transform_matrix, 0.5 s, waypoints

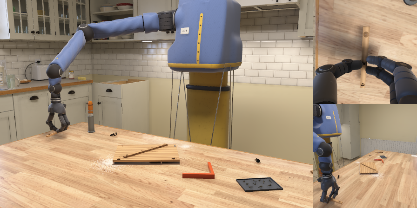R 756 -599 42, 0 0 -100, -18 98 0, 8, tips 0 -18 159, 15 13 160, -15 13 161. Base. Camera 1829 784 523, -83 -53 -19, -53 84 0
matrix: -0.984 -0.178 0.001 0.756 -0.178 0.984 0.001 -0.599 -0.001 0.001 -1.000 0.042; gripper: 0.008; thumb: 0.000 -0.018 0.159; index: 0.015 0.013 0.160; middle: -0.015 0.013 0.161
base: 0.000 0.000 0.000

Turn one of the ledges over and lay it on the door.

matrix: -0.946 -0.324 -0.004 0.769 -0.324 0.946 0.003 -0.409 0.002 0.004 -1.000 0.054; gripper: 0.000; thumb: 0.000 -0.013 0.156; index: 0.015 0.010 0.159; middle: -0.015 0.009 0.158
